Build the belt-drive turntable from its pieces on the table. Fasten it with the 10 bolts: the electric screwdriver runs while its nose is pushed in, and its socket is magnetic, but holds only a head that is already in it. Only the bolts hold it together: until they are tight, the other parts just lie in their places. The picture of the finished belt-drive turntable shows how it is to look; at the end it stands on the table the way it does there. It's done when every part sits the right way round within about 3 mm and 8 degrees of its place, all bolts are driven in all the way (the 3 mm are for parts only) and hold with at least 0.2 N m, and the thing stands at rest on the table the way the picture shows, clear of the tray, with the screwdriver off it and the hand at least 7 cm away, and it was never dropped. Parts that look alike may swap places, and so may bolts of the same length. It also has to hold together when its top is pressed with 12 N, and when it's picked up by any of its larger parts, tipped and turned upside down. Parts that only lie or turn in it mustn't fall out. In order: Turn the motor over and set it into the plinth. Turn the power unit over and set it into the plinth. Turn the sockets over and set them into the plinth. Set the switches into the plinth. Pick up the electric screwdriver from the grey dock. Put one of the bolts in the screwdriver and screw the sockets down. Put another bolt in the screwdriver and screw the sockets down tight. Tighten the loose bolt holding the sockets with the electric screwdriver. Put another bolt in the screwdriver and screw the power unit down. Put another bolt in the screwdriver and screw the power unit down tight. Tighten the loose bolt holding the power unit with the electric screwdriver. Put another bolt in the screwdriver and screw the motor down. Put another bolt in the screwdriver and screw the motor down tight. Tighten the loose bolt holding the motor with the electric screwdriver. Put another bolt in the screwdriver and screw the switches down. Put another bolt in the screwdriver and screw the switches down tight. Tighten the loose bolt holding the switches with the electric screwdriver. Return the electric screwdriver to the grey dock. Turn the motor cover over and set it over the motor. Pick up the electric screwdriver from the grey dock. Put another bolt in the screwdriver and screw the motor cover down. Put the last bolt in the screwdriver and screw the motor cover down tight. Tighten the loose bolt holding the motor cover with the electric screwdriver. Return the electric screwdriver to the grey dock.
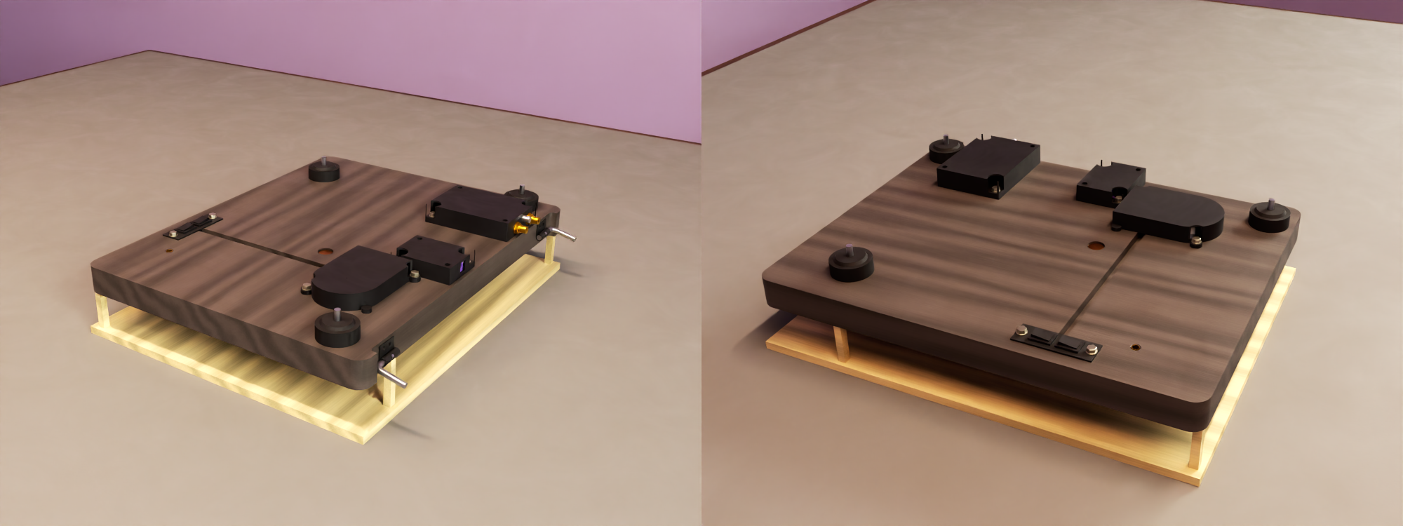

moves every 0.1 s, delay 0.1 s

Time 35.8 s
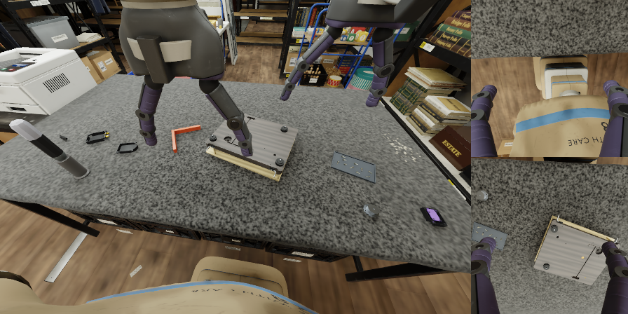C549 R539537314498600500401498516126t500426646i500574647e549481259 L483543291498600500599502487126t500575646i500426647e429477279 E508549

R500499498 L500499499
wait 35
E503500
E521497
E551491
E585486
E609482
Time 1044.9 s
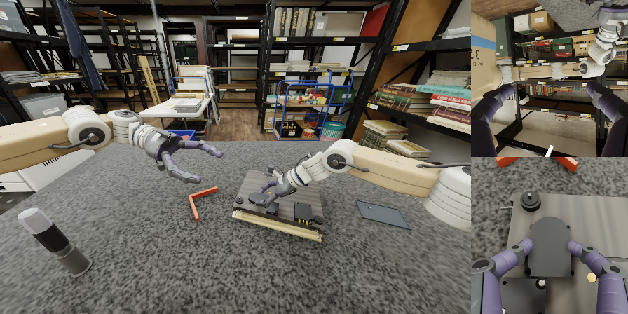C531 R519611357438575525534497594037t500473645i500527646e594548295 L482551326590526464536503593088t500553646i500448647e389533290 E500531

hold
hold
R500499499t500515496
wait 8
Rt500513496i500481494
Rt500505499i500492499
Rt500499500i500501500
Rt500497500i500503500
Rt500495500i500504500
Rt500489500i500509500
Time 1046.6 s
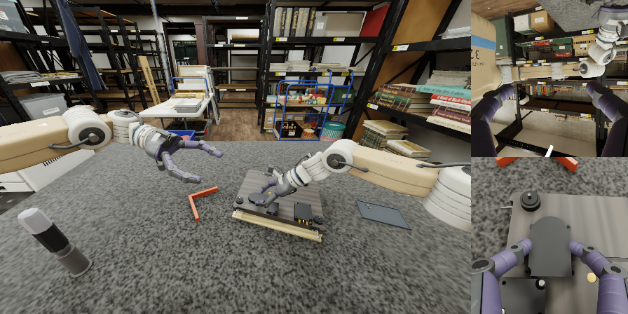C531 R519611357439575525534497594041t500472646i500530646e594548295 L482551326590526464536503593088t500553646i500448647e389533290 E500531

Rt500488500i500507500
Rt500489500
Rt500493500
Rt500495501
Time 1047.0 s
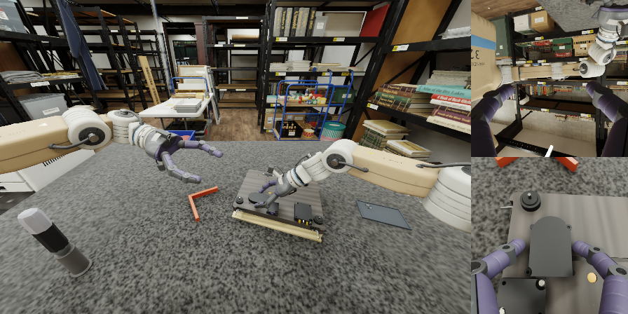C531 R519611357439575525534497594059t500461645i500537646e594548295 L482551326590526464536503593088t500553646i500448647e389533290 E500531

Rt500498501
hold
Rt500501500
hold
Rt500502500
R500495499t500503500
R500488499
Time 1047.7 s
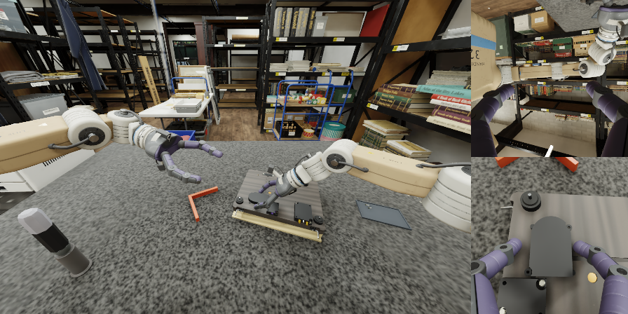C531 R519611357439575525534497594062t500458646i500537646e594548295 L482551326590526464536503593088t500553646i500448647e389533290 E500531

R500478499t500502500e499486500
R500470498
R501474498t500501500
R500486499
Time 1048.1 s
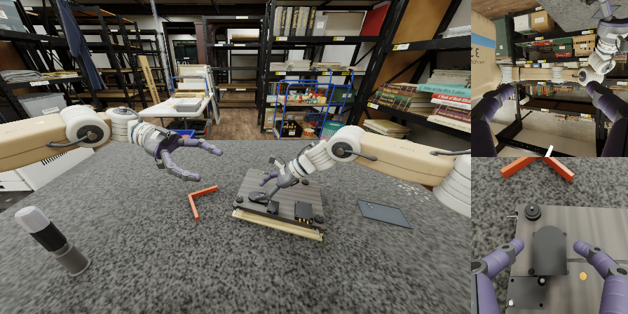C531 R519600357439575526535496594060t500461646i500537646e594542294 L482549325590526464536503593088t500553646i500448647e389533290 E500531

R500497499
hold
hold
hold
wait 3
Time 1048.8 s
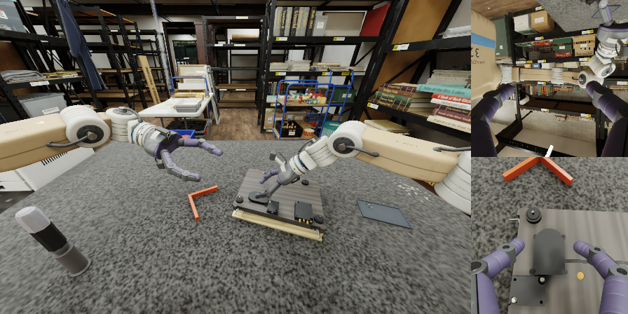C531 R519599357439575525534497594059t500461646i500537646e594540294 L482549325590526464536503593088t500553646i500448647e389533290 E500531

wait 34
R500500499499500497500t500499500i500501500
R499503499497499490500e474494509
R497507500495499483500
R496512500492499478500i500501500
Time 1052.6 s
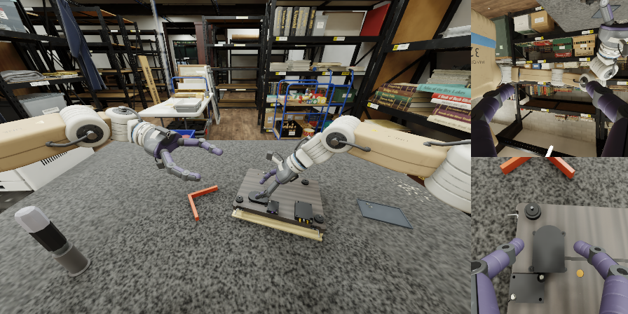C531 R519600357446581522533497594061t500461646i500538646e590538295 L482549325590526464536503593088t500553646i500448647e389532290 E500531

R496513500493499479500
R498513499497500487500
R501512498
R502510497500500499500
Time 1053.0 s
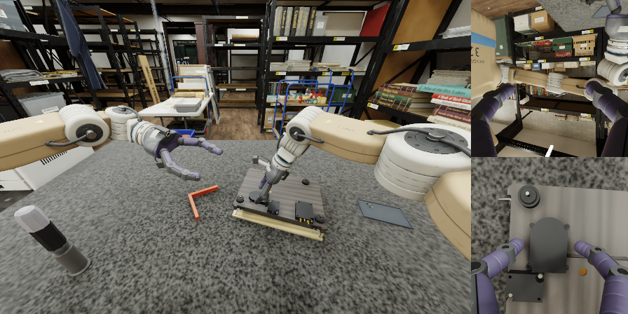C531 R519606357466593514532497595061t500460646i500538646e567534299 L482549325590526464536503593088t500553646i500448647e389532290 E500531

R501505497
hold
hold
R501499498
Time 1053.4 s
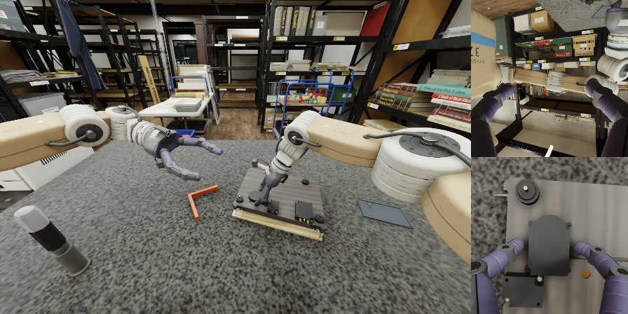C531 R519609357466593514531497595061t500460646i500538646e566535299 L482549325590526464536503593088t500553646i500448647e389532290 E500531

hold
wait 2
Rt500505500i500495500
hold
Rt500505500i500495500
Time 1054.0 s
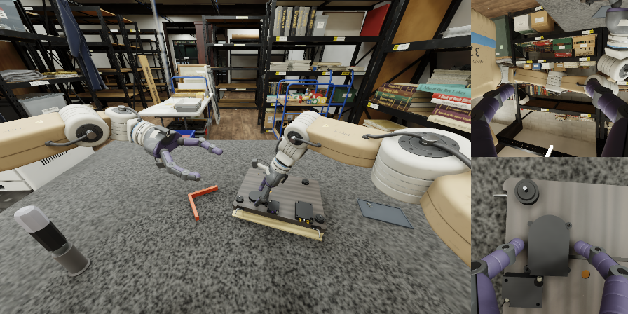C531 R519609357467593514531497595059t500462646i500538646e566535299 L482549325590526464536503593088t500553646i500448647e389532290 E500531

Rt500505500i500495500
Rt500505500i500495500
Rt500505500i500495500
Rt500501500i500498500
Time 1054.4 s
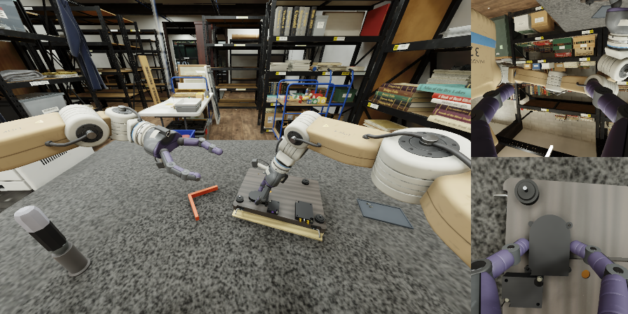C531 R519609357467593514531497595047t500468646i500532646e566535299 L482549325590526464536503593088t500553646i500448647e389532290 E500531

Rt500504499i500493499
Rt500507498i500490498
hold
Rt500507499i500489498
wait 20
R501499497500501500500
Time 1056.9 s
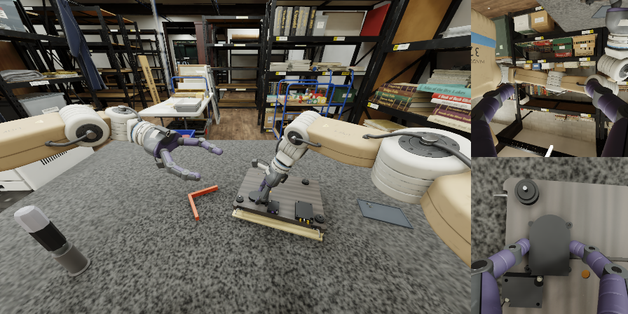C531 R519609357467593514531497595045t500469646i500531647e566535299 L482549325590526464536503593088t500553646i500448647e389532290 E500531

R500499496500502500500
R500499495500502500500
hold
Rt500508498i500490498
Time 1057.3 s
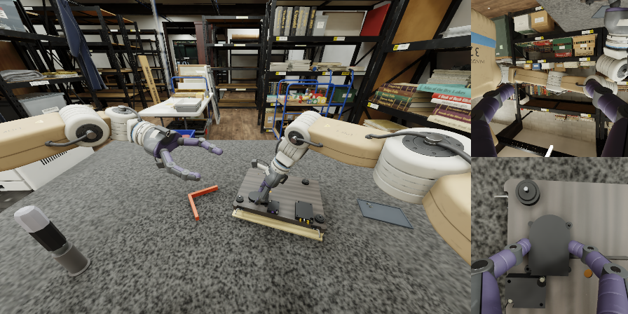C531 R519609357467593515534497594042t500470646i500529646e567535299 L482549325590526464536503593088t500553646i500448647e389532290 E500531

hold
hold
Ri500490498
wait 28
Rt500506499i500492498
Rt500502500i500497500
Rt500499500i500501500
Rt500497500i500503500
Rt500495500i500505500
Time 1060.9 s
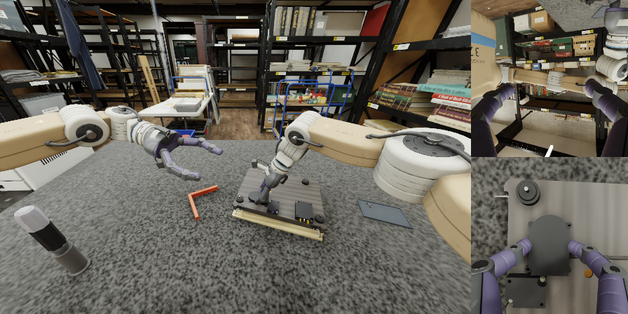C531 R519609357467593515534497594041t500471646i500529647e568535299 L482549325590526464536503593088t500553646i500448647e389532290 E500531

Rt500492500i500509500
Ri500507500
hold
hold
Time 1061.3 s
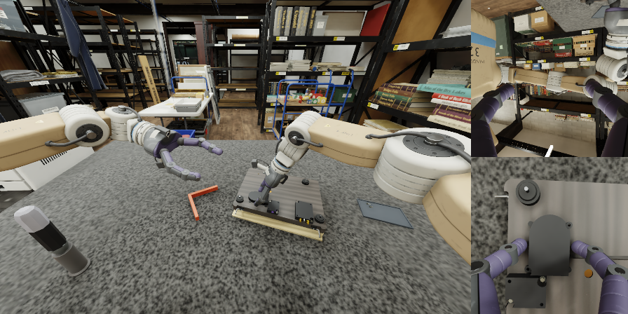C531 R519609357467593515534497594056t500463646i500536647e568535299 L482549325590526464536503593088t500553646i500448647e389532290 E500531

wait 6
R501496498
R501488498
R501479497
R501472497
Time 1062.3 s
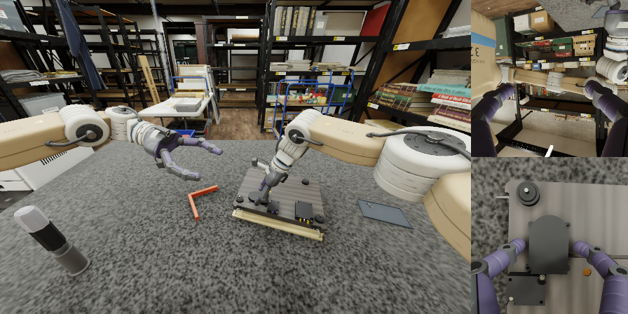C531 R519607357467593515534497594059t500462646i500537646e567534299 L482549325590526464536503593088t500553646i500448647e389532290 E500531

R500474497
R500485497
hold
hold
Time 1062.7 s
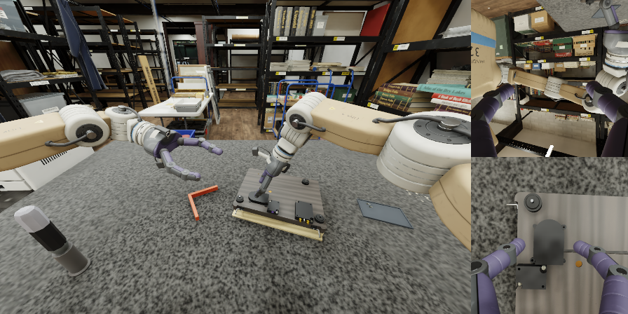C531 R519598357467593515534497594059t500462646i500537646e565529298 L482549325590526464536503593088t500553646i500448647e389532290 E500531

hold
hold
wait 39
B499494505
B497483514
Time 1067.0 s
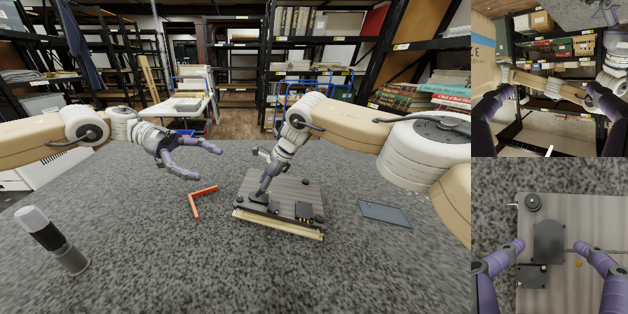C531 R519598357467593515534497594059t500462646i500537646e565529298 L482549325590526464536503593088t500553646i500448647e389532290 E500531

L503498498500500500500 B495470525
B494458535
B493449542
B492444546
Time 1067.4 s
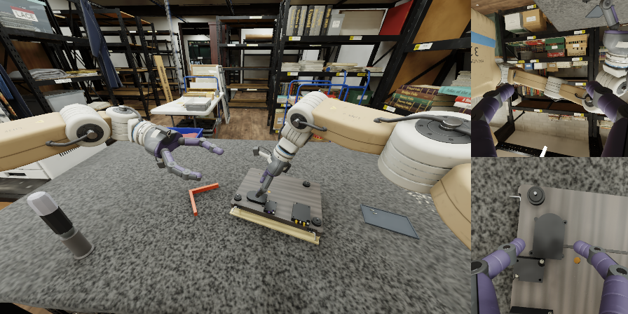C531 R519598357467593515534497594059t500462646i500537646e565529297 L483549325590526464536503593088t500553646i500448647e388532292 E500531

B492439551
B492439551
B492441549
B493449543
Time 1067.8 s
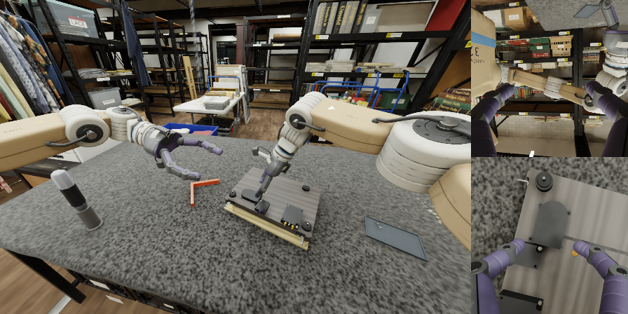C531 R519598357467593515534497594059t500462646i500537646e563529297 L482549325590526464536503593088t500553646i500448647e387532293 E500531

B494456536
B495466528
B497480517
hold
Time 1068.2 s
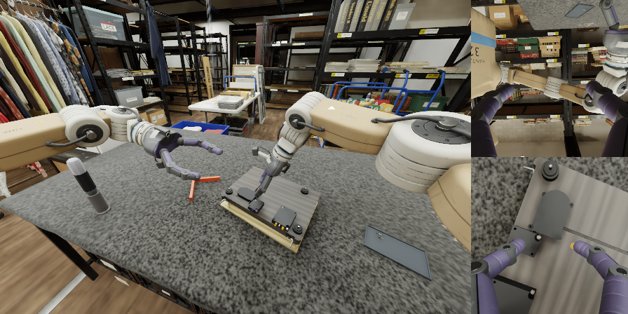C531 R518598357467593515534497594059t500462646i500537646e563529298 L482549326590526464536503593088t500553646i500448647e387533291 E500531

hold
hold
hold
hold
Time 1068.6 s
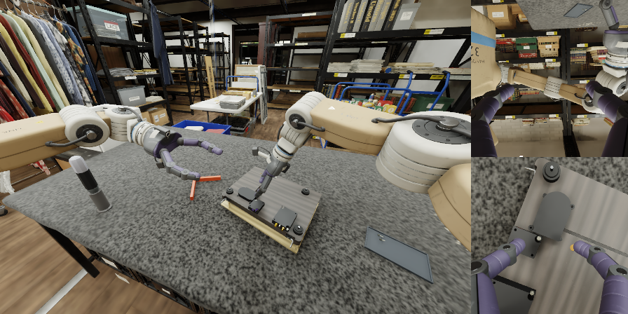C531 R519598357467593515534497594059t500462646i500537646e565529298 L482549325590526464536503593088t500553646i500448647e389532290 E500531

hold
hold
hold
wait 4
E508499
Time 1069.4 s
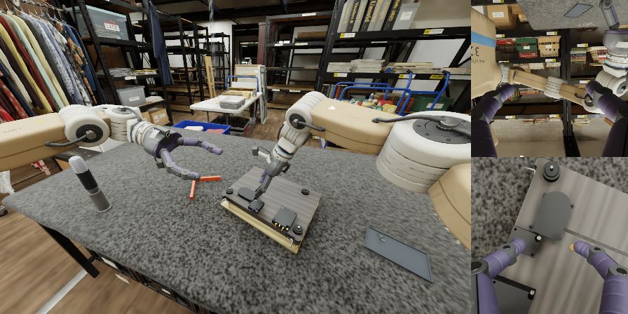C531 R519598357467593515534497594059t500462646i500537646e565529298 L482549325590526464536503593088t500553646i500448647e389532290 E500531

E531496
E564491
E597487
E620484
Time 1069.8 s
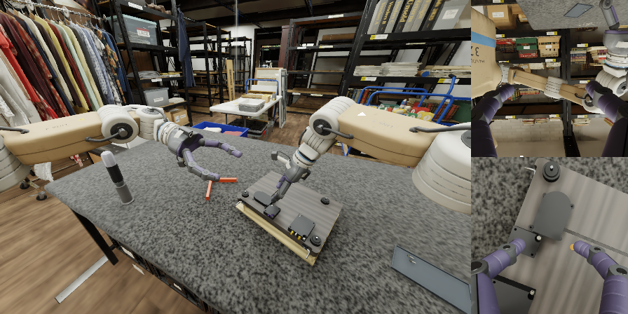C530 R539598351470593520548497587059t500462646i500537646e576529286 L498549326583526450551503586088t500553646i500448647e400533306 E509529

E628483
E619484
E594487
E558492
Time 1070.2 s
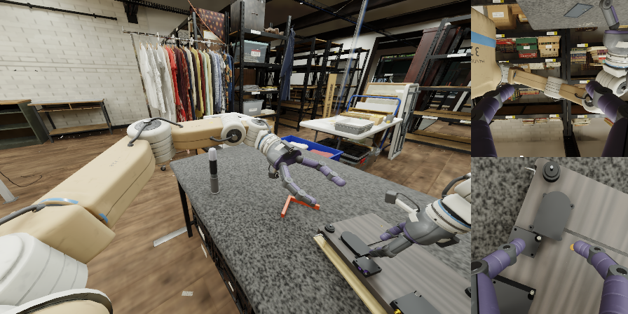C526 R596600312484593533586497551059t500462646i500537646e594531237 L548551311546526415588503548088t500553646i500448647e453535344 E540525

hold
hold
hold
hold
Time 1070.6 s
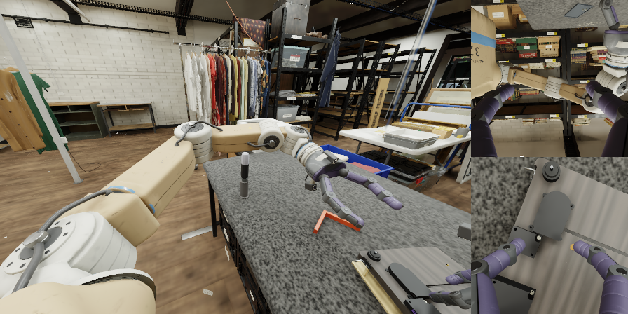C524 R607600297489593534593497538059t500462646i500537646e594531223 L559551303533526409594503535088t500553646i500448647e470535349 E548524

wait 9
L499499499499500501500t500492500i500504500
L498499501496499503500
L497499503492497506500t500495500i500504500
L494499506486495510500i500504500
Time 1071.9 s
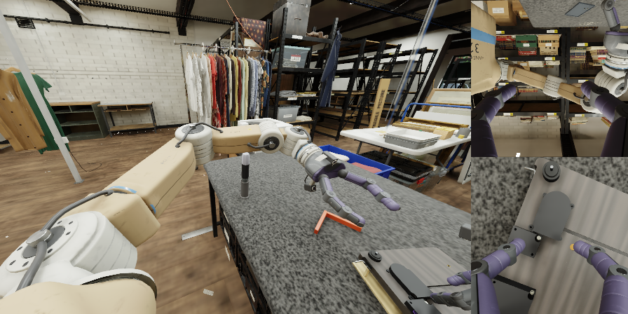C524 R607600296489593535593497537059t500462646i500537646e594531222 L559551304533523409593508536079t500546646i500451647e470536349 E548524

L492500508481494513500i500504500
L491500510477494516500t500499500i500504500
L491500511476493518500t500498500i500503500
L490500513475493518500t500501500i500501500
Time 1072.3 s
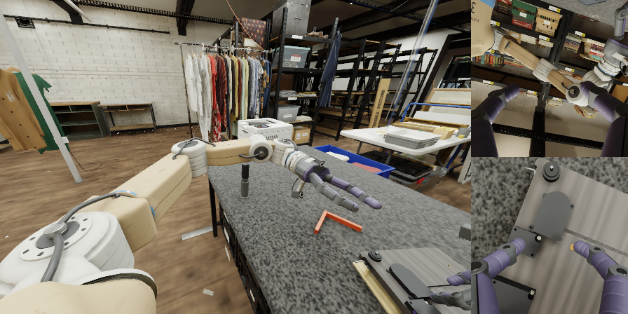C524 R607600296489593534593497537059t500462646i500537646e594531222 L556551308539504408584539537074t500546646i500455647e465548352 E548524

L488501516473493518500t500494500i500511499
L487502520473493518500t500486499i500522497
L486502523474493517500t500482497i500525495
L486503525473494517500t500505500i500491501
